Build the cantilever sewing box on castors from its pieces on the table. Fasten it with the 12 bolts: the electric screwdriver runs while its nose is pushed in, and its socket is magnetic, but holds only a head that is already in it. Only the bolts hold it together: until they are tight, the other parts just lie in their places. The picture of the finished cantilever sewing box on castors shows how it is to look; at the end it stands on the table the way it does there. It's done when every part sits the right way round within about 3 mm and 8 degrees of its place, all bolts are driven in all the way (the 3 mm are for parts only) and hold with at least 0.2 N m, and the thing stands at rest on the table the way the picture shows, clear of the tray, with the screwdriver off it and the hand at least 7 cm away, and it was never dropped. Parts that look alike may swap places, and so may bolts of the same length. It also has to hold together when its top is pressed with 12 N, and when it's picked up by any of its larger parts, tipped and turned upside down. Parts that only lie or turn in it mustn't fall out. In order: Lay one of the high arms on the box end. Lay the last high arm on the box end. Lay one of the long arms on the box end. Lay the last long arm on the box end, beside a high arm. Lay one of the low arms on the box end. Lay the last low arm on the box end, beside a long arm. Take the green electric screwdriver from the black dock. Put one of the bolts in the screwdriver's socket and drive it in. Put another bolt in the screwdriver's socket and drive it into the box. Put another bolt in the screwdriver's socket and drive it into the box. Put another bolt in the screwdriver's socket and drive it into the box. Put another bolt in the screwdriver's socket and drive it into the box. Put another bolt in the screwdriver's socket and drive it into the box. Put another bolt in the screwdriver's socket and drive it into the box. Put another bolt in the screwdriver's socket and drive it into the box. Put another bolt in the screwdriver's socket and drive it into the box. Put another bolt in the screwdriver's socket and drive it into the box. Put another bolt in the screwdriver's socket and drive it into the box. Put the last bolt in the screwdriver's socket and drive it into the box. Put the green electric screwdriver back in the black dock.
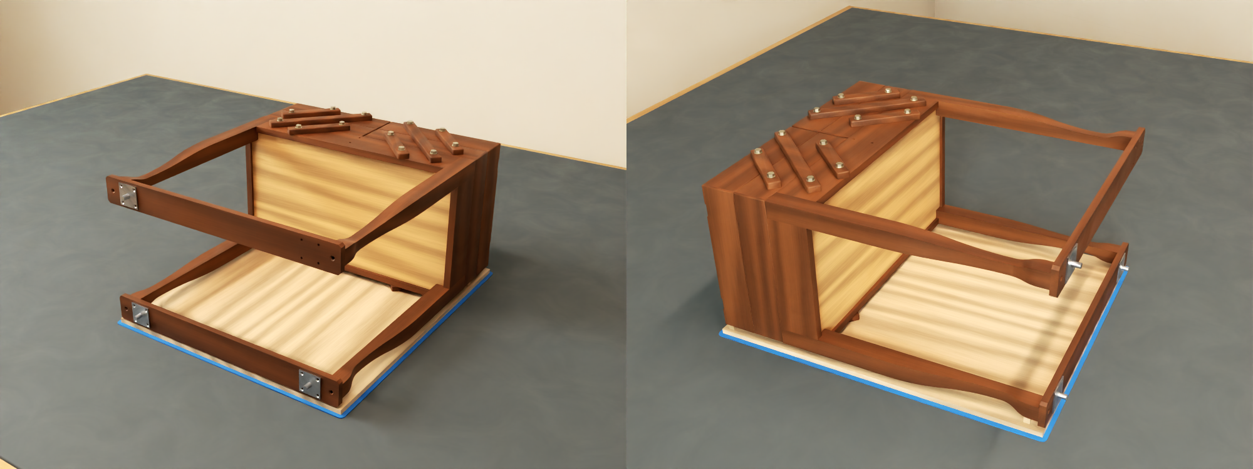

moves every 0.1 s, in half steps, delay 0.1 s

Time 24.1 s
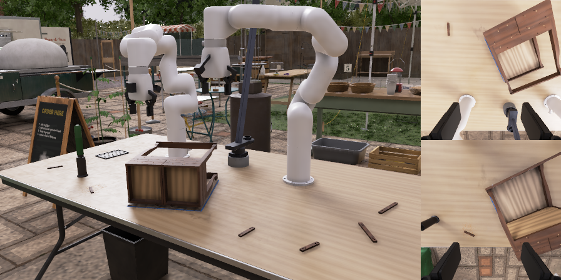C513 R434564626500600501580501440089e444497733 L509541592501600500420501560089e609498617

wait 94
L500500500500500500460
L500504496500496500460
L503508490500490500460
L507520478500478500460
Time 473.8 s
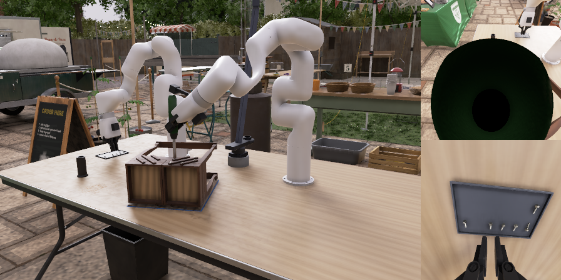C513 R376626735515598490558500582012e444497727 L471567575436564542556501583029e583496619

R500506500 L502510500
R498516500
R500524500
R498524500
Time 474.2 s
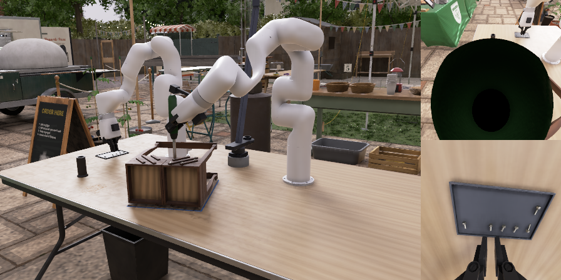C513 R376627735515598490558500582012e443497727 L471567576436564542556501583029e583496620

R500520500 L500510500
R500512498
R500506500
hold
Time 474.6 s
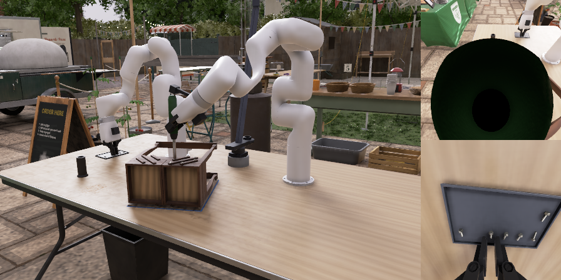C513 R375631735515598489558500582012e439498729 L471567575436564543556501583029e583496619

R500502500 L500510502
R500500500500500500496
hold
hold
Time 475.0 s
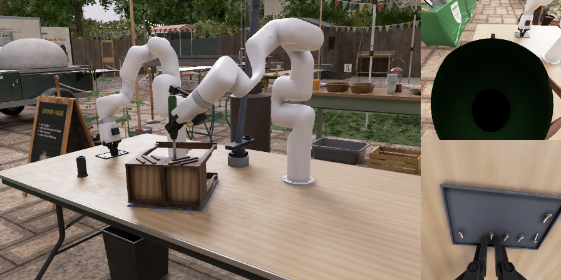C513 R375632735515598489558500582012e439498730 L471567575436564542556501583029e583496619

L500510500
hold
R496500504e499502510
R492502508
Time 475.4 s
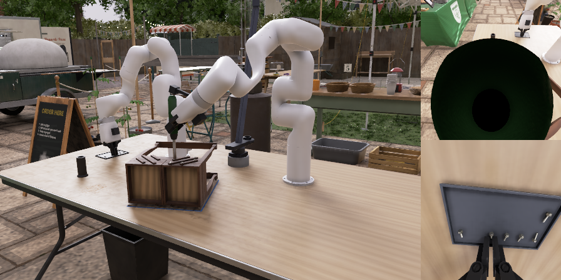C513 R375631735515598489558500582006e439498729 L471567575436564542556501583029e583496619

R487502509502500504500
R488502505504498508500 L502510500
R494502506511500515500
R496504502515500521500
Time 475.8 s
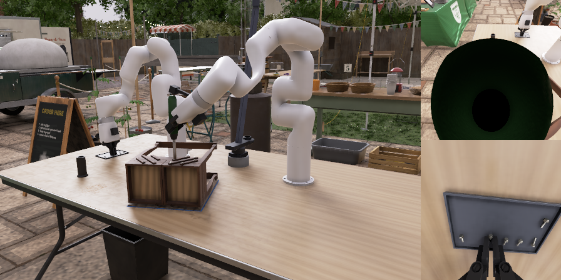C513 R373632736512599491557500582006e439498731 L471567575436564543556501583029e583496619

R500504500513500519500 L500510500
R500504500
R498504502
R496504502500500500495
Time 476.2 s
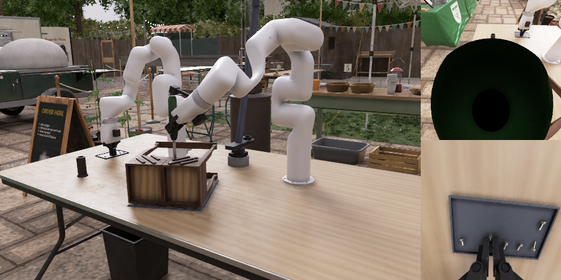C513 R373632736501600499557500582006e442497728 L471567575436564543556501583029e583496619

R496498504
R496498504
R496504504 L500510502
hold
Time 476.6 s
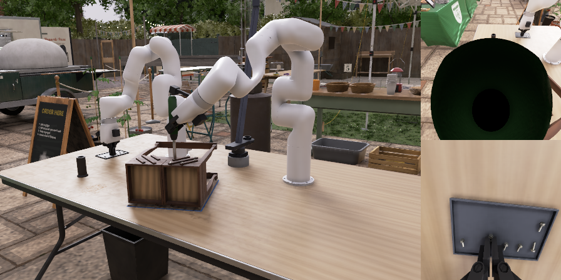C513 R372632737501600499557500582003e441497728 L471567575436564542556501583029e583496619

hold
hold
hold
hold
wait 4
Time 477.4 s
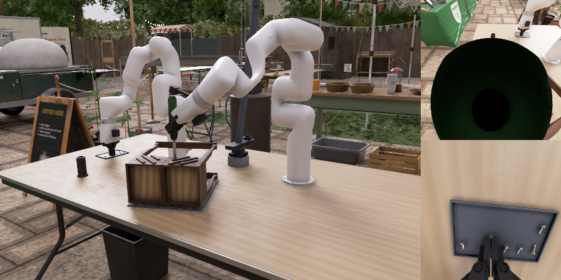C513 R372633737501600499557500582002e441498729 L471568576436564542556501583029e583496619

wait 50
R502494500 L502502500
R502482498 L502492500
R500464492498494498500 L500476502
R505452482494486494500 L496460506
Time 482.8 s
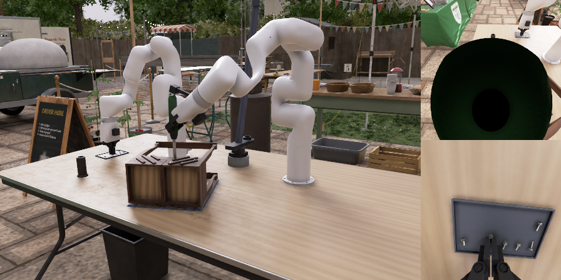C513 R372631737501600499558500582002e442497728 L471567576436564542556501583029e583496620

R512454463489470489500 L481452519500502500500
R521466441483454485500 L464464532
R531476420477438483500 L445478551500504500500
R535476410469428482500 L430480560500504502500
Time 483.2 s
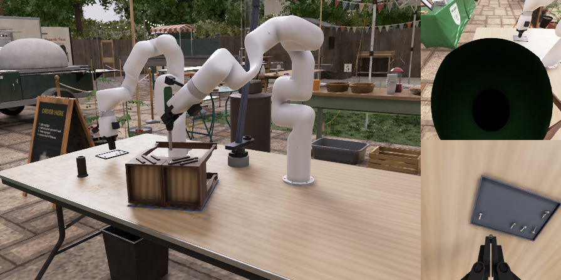C513 R374623730508599493540503591002e449496723 L467560579436564543557501582029e583496621

R538474402463422482500 L420482569500506500500
R538474402457424483500 L418484573500506500500
R536476402453426485500 L424482568500506502500
R538476402449428489500 L426484570500506502500
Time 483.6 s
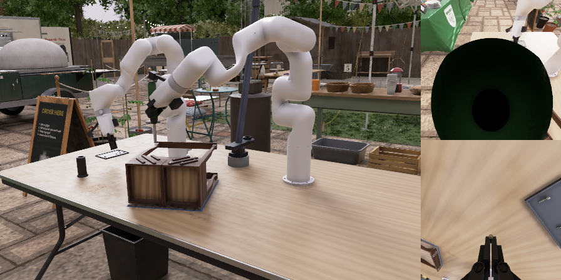C513 R383617709529593477485528595002e450496721 L450556594439564546560501580029e578497618

R538474398444428493500 L424484572500506500500
R538474402442434495500 L424482570498504500500
R536474400440436496500 L426484564498504502500
R536474400436440500500 L428486564500506502500
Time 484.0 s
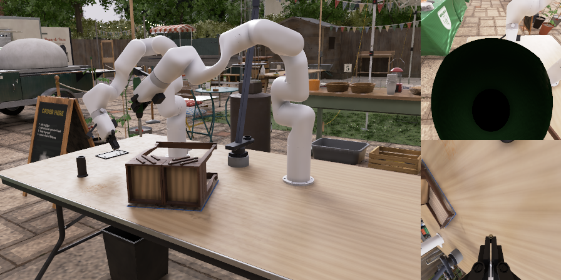C513 R390611689548579463446560559002e444497722 L434553609441565548564501577029e569499615

R536474400434444502500 L443494549
R538474400430446504500e449514515 L458502536
R538474402427450508500 L479512519500502502500
R538472402421454509500 L492520508
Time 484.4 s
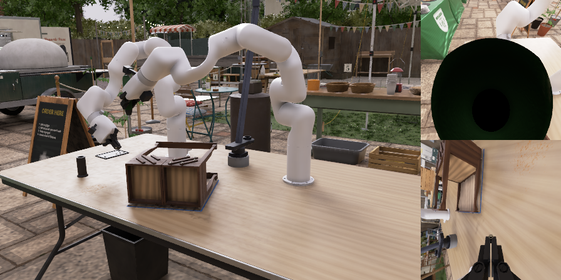C513 R397606668564561453431573501002e436499724 L423552619442564550566501575029e561503613

R536470404421462509500 L500516498
R538472400419464511500
R538472400417468513500
R538474402417474515500e431542514
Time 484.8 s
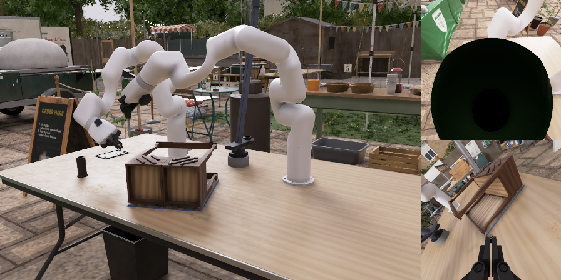C513 R404601648574538445434551445002e424503726 L422555619442564550566501575029e559504613

R537476408423482514500
R537476416433488514500
R542478428451492511500
R543482444472496506500
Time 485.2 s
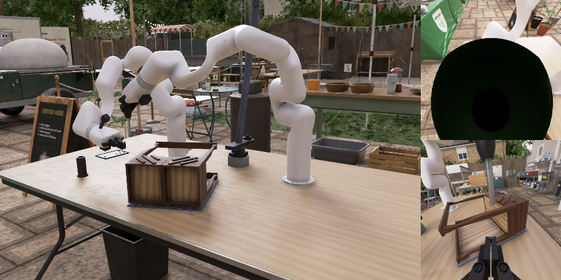C513 R412596629580515442440508420002e411512728 L423555619442564550566501575029e559504613

R538488460488500501500
R531494476
R515498489
L500498500
